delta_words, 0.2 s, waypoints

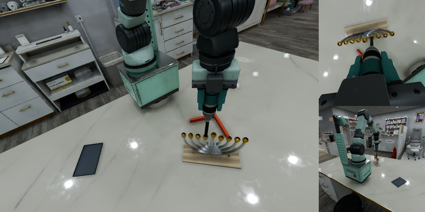R 97 287 289, 0 100 0, -98 0 21, 37. Camera 1330, -10 68 72, 99 15 0

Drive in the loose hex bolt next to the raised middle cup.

R down 3 tipaway 0 close 17
